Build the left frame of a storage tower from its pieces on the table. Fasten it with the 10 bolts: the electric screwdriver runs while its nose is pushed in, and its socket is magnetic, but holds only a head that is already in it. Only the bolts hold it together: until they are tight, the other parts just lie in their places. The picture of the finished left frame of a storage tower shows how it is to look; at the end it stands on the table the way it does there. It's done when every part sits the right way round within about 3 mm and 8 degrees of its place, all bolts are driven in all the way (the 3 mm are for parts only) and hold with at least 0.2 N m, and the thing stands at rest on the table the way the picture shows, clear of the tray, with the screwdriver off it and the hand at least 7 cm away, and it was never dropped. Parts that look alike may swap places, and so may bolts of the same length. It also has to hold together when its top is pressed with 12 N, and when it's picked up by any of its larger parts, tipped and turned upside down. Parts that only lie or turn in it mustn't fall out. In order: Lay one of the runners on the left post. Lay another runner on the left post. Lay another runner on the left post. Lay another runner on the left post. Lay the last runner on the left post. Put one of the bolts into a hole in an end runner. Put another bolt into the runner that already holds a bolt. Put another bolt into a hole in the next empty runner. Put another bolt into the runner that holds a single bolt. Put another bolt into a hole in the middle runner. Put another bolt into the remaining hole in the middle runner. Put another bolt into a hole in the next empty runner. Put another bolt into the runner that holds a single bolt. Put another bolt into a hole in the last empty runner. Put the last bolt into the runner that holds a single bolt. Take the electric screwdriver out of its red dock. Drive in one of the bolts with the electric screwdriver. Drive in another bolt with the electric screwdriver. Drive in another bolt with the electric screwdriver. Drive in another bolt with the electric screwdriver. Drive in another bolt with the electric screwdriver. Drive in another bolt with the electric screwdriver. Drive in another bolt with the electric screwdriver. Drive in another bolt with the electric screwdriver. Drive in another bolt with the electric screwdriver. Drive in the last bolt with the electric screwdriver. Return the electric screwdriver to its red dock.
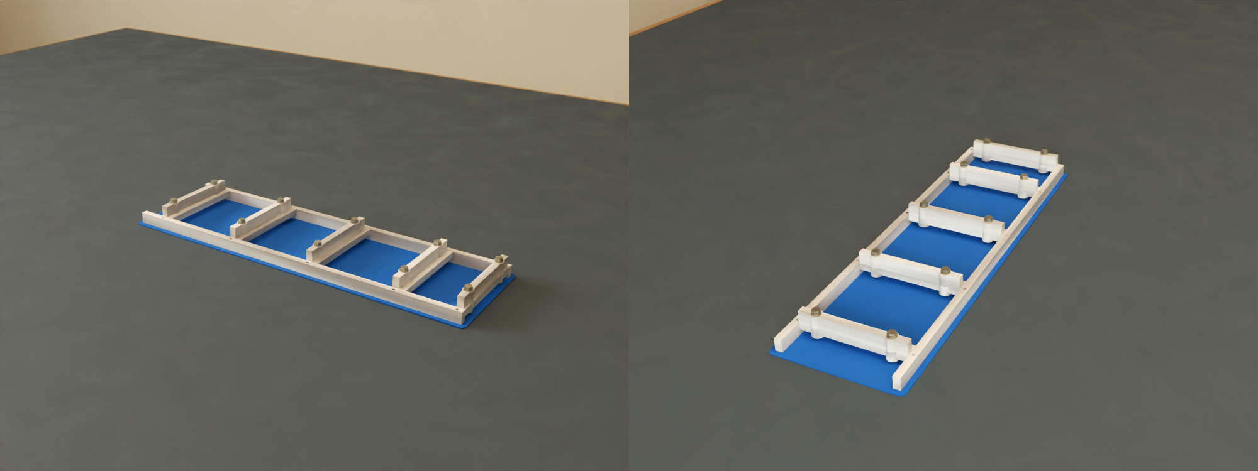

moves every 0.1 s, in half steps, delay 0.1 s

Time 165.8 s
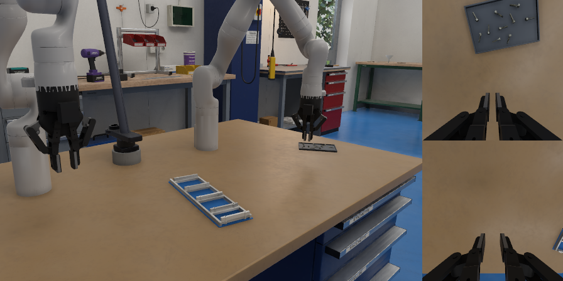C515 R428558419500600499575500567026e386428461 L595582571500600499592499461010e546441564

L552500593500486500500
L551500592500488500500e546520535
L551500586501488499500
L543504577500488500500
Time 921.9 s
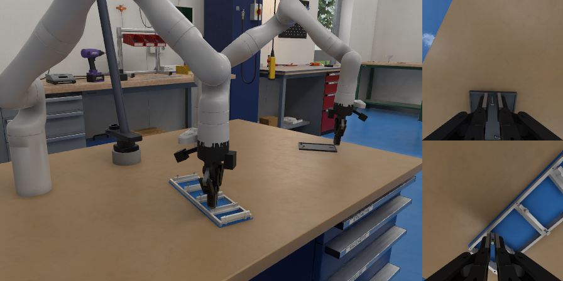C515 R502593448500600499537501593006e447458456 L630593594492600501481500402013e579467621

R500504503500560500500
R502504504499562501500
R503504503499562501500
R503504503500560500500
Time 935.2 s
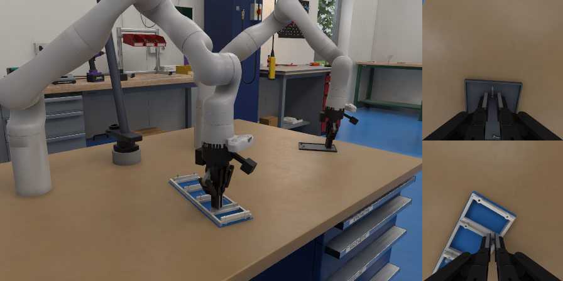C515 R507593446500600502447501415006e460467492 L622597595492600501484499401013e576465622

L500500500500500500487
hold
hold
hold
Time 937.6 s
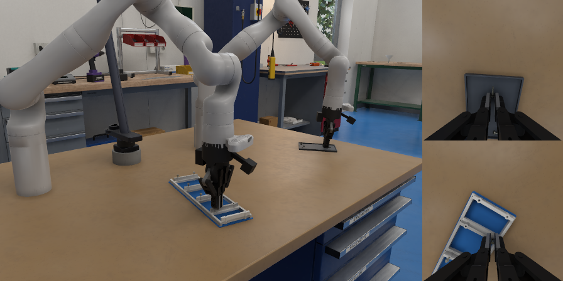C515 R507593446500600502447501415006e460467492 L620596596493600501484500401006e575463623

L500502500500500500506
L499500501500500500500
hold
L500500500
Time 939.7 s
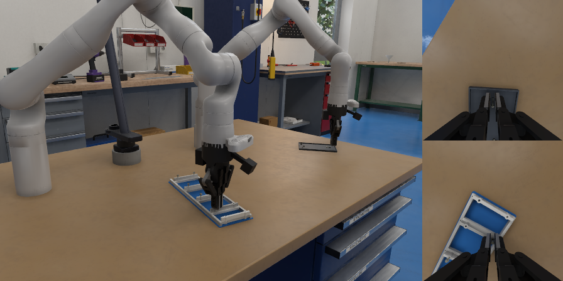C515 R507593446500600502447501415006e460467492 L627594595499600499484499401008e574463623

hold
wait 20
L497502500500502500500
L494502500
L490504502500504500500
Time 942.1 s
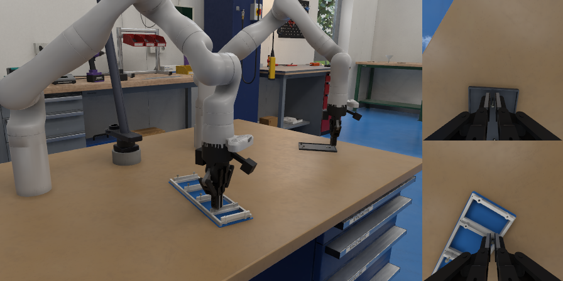C515 R507593446500600502447501415006e460467492 L627594595499600499484499401008e574463623

L492504503500504500500
L496506502
L499506499500502500500
L499510499
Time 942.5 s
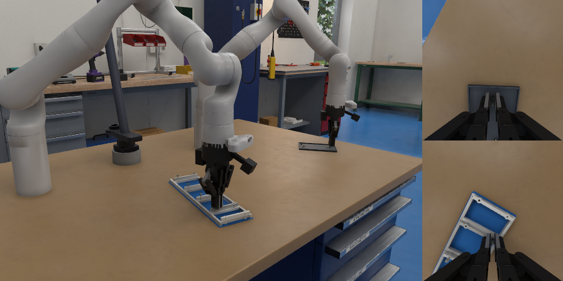C515 R507593446500600502447501415006e460467492 L625595595499600499482499402008e574463623

L500510500
L499510501
L500508500
L500508500
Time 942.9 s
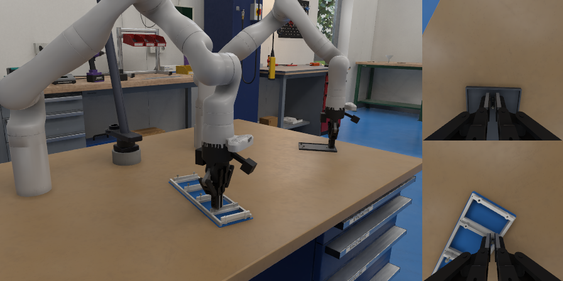C515 R507593446500600502447501415006e460467492 L625597595499600499481499402008e575464623

L500500500
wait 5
L500500500500500500495
hold
hold
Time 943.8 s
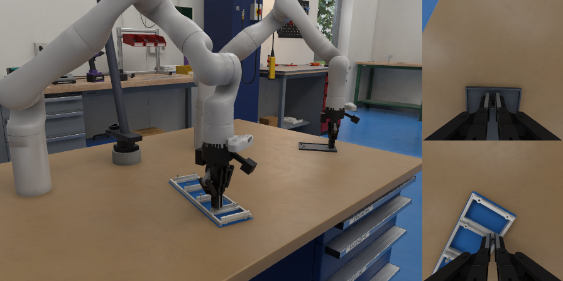C515 R507593446500600502447501415006e460467492 L625597595499600499481499402008e575464623

hold
hold
hold
hold
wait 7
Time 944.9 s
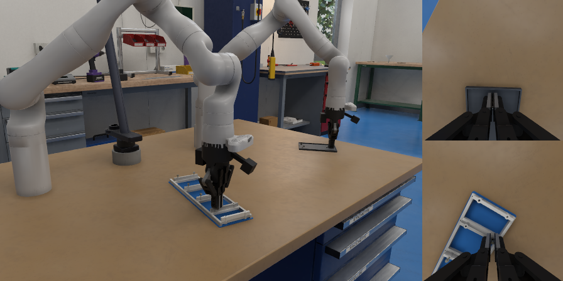C515 R507593446500600502447501415006e460467492 L625597595499600499481499402002e575464623

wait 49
R500500500500500500515
R500500500500500500508
hold
hold
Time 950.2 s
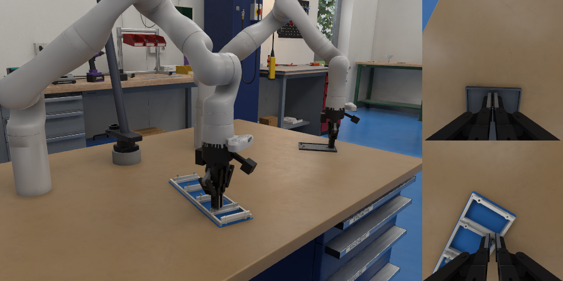C515 R507593446500600502447501415018e460467492 L625597595499600499481499402002e575464623

hold
R500496500 L500496500
R500492500 L500490500
R500486500500498500500 L497482497
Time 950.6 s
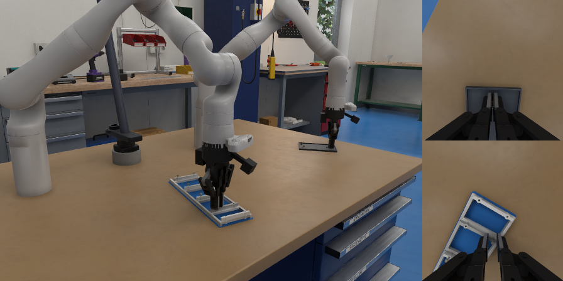C515 R507593446500600502447501415014e460467492 L625597595499600499481499402002e575464623

R500482500500494500500 L494476495499498501500
R503478503501488499500 L488472483497494503500
R506478508503482497500 L481470474496492504500
R506478511504472496500 L466472460496490507500
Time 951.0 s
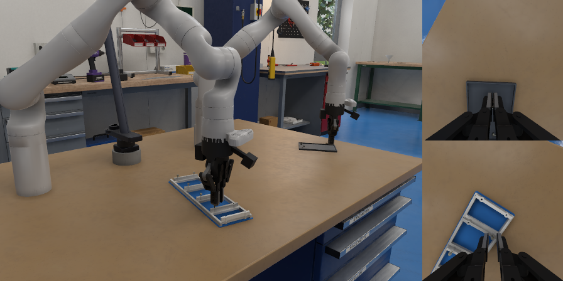C515 R507589446500600502451502413014e458465491 L624592594499600498483498401002e572461623

R506478514503464494500 L459472450495486509500
R509480514503456491500 L449474435493484510500
R512488519505448491500 L437480427492482512500
R512490514504446490500 L434484421490480513500
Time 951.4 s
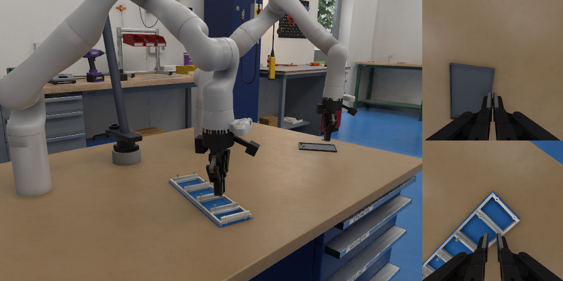C515 R509585450504600505475506403014e454460489 L615586583493600494493494400002e569456619

R512490517502444489500 L435484423492480514500
R512488519501444487500 L435486420492480514500
R513488518501444487500 L437490421492480514500
R512488517501446487500 L438490425492480514500
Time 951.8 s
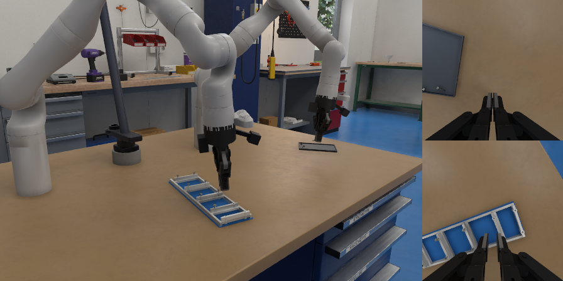C515 R512582454509599510517508402014e450456483 L601583566485598487509488401002e567453614

R512490517500446486500 L438488425493480513500
R509492517500448486500 L438486425495480514500
R510492518498448484500e479486461 L437484427493482516500
R512490517497446483500 L437486427493482516500
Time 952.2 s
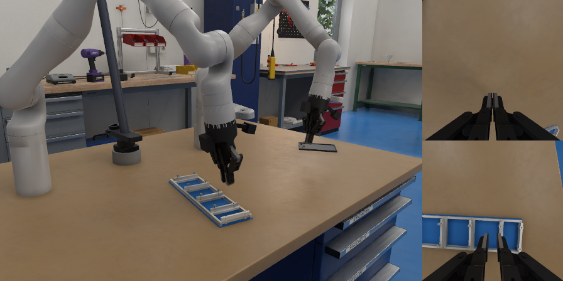C515 R514580458514598514555504417014e447453477 L588580550478595480525486404002e566451608

R512490519497446483500 L435488426495480517500
R512490519497446483500 L435488423495480517500
R512486519495446482500e482490464 L438486423495482517500
R510488518494446480500 L437486421495482517500
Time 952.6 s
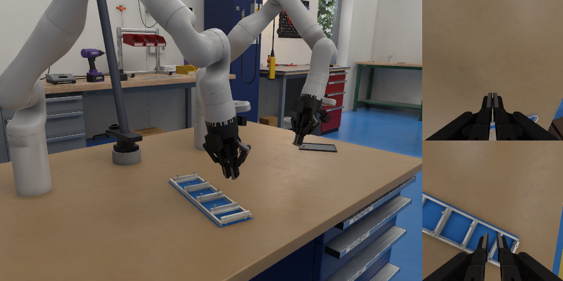C515 R516578462519596518584494445014e443451469 L574577534470591473540486409002e566450603

R512490519494448480500 L437486421496480519500
R512490519494448480500 L435486423496482519500
R510490518492446479500 L437486424496482519500
R510490518491446478500 L440488430496484519500e506506467
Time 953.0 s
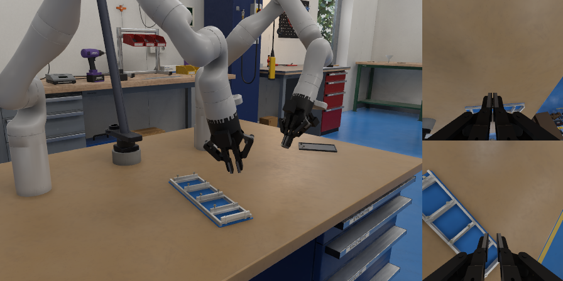C515 R518576466525594522596479483014e440449463 L560574517463586466554490416002e567451596

R510490518491448478500 L447490434496486516500
R512490517491450478500 L457490443498488514500
R512490517491450478500 L465492453498488511500
R512490517489448476500 L474494467497492509500
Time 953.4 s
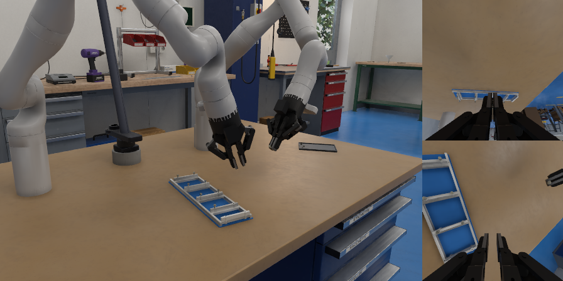C515 R520573470530592526590464522014e437449456 L549572503456581461563497423002e569452588

R510490518489450473500 L480496478499496507500
R512490517489450473500 L490498488
R512490519488450475500
R513488518485452472500
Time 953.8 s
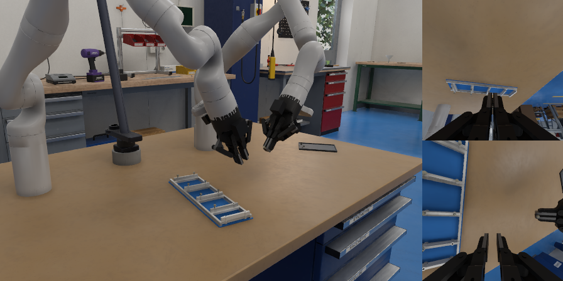C515 R522572474536588531567453557014e434450448 L544571498454579459566499425002e569453585

R512488519485452472500
R512490517485452472500
R513490518485452472500
R510492518484454471500
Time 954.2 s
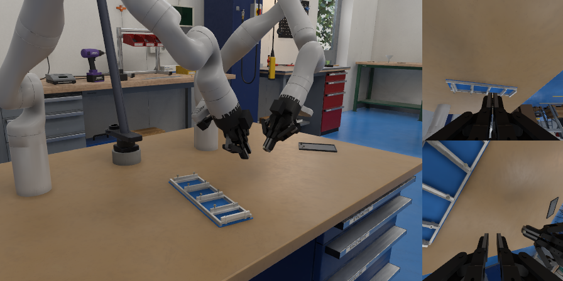C515 R525569477541584535532451581014e432452441 L544571498454579458566499425002e570453586

R511490521485454469500
R511490521482454469500
R513490518482456469500
R512488519482456469500
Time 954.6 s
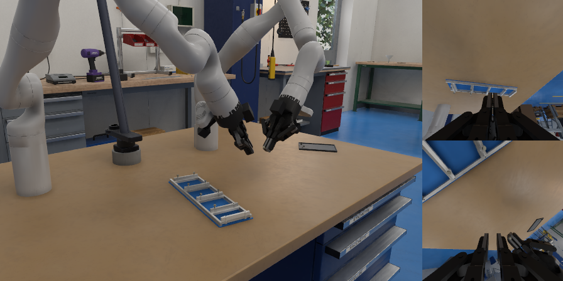C515 R527568481546580540491460591014e431456433 L544571498454579458566499425002e570453586

R510490515481458468500
R513490518481460468500
R512498519482462472500
R515502519485468475500
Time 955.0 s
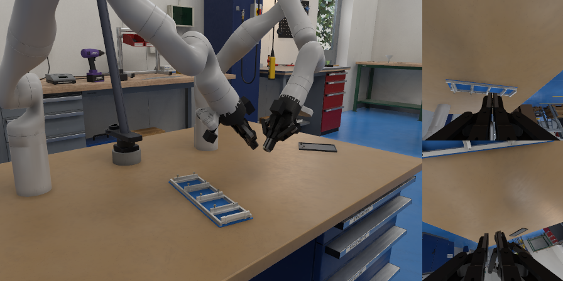C515 R530565485551575544455479587014e430461427 L544571498454579458566499425002e570453586

R515506519488474478500
R516510518491482483500
R516514518493486487500
R515514517496492493500
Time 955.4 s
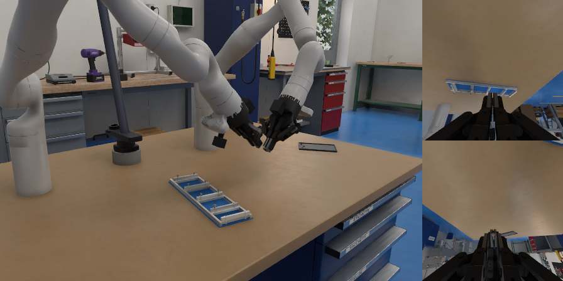C515 R533567488553571547437496577014e432466422 L544571498454579458566499425002e570453586

R512516514
R510514510
R507510507500500500500
hold
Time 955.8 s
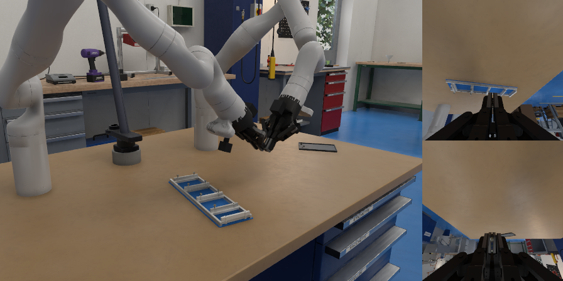C515 R536570491553570547434500575014e436469423 L544571498454579458566499425002e570453586

R501502501
hold
R500500500
hold
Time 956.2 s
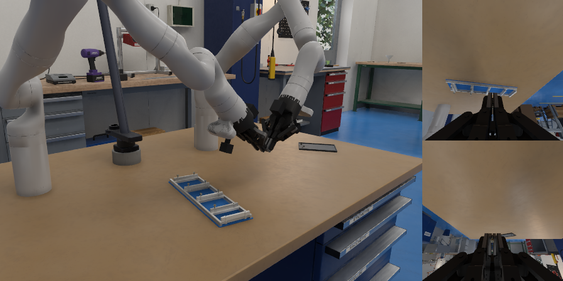C515 R537570492554570547434500575014e437470423 L544571498454579458566499425002e570453586

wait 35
R503500503
R504500504
R504502504
R503506503
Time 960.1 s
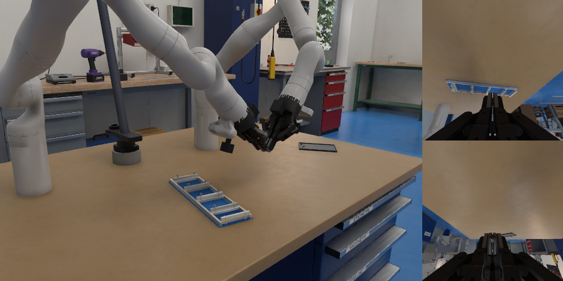C515 R537570492554570547434500575014e437470424 L544571498454579458566499425002e570453586

R503506503
hold
hold
R500500500500500500486
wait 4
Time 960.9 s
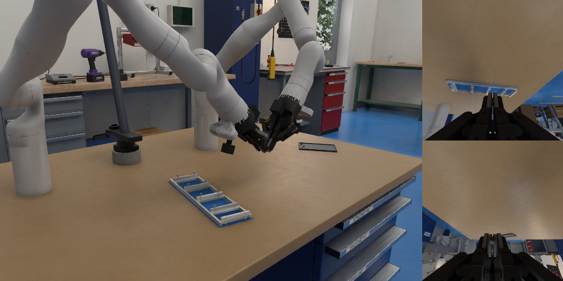C515 R538571493554570547434500575014e438470424 L544571498454579458566499425002e570453586

hold
hold
hold
hold
hold
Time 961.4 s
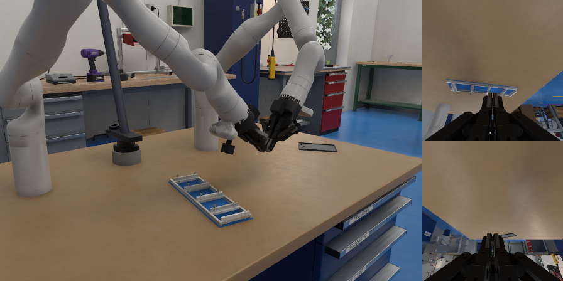C515 R538571492554570547434500575005e438470424 L544571498454578458566499425002e570453586

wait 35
L500500500500498500504
hold
hold
hold
